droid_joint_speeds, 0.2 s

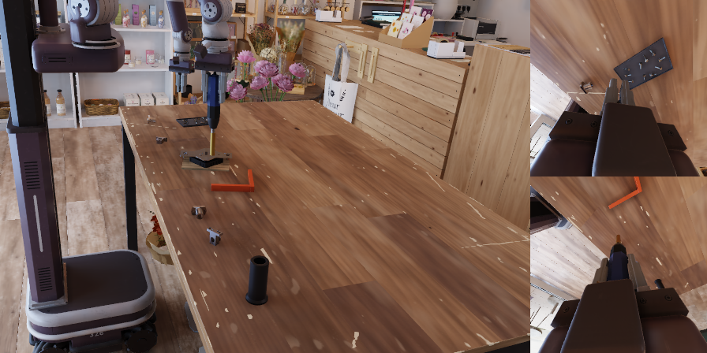R joints 43 22 24 102 0 32 -102, 335 -445 1074, 0 -1 -100, 86 -51 0, 33. L joints 24 53 26 84 6 18 22, 424 337 891, -2 -5 -100, 78 -62 1, 8. Torso joints 850. Base. Camera -36 -1694 1426, 36 84 -40, 93 -36 7

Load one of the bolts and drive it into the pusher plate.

[-0.54, -0.18, 0.06, 0.21, 0.00, -0.09, 0.54, 0.76, -0.21, 0.75, -0.25, -0.69, 0.05, 0.24, 1.10, 0.90, 0.000, 0.000, 0.000, 0.00]
